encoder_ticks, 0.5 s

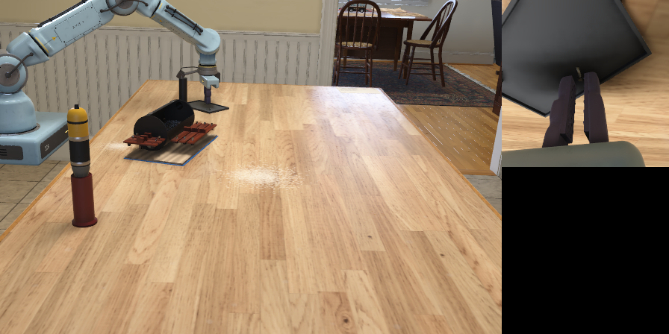R joints -32 55 -3 69 -15 66 -12, 618 325 23, 0 0 -100, -37 93 0, 10. Torso joints 405. Base. Camera 844 -1648 488, -3 94 -34, 100 4 3
1687,2669,2013,2830,1876,2804,1915,10,405,0,0,2048

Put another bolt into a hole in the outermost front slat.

1687,2675,2014,2831,1879,2795,1918,10,405,0,0,2048
